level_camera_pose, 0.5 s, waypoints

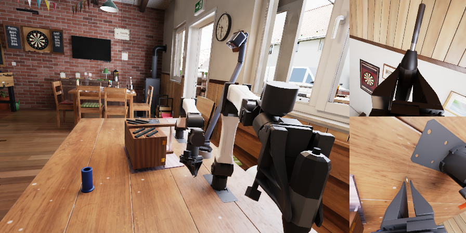R 128 463 772, -5 96 -27, 77 -13 -62, 12. L 183 174 206, -14 17 -98, 99 1 -14, 34. Camera 483, 2 24 97, 100 -7 0
R532616443495596473577487438012 L546543302486517402599501486034

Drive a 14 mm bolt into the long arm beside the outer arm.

R532615443497596474579486440012 L546543302486517402599501486023
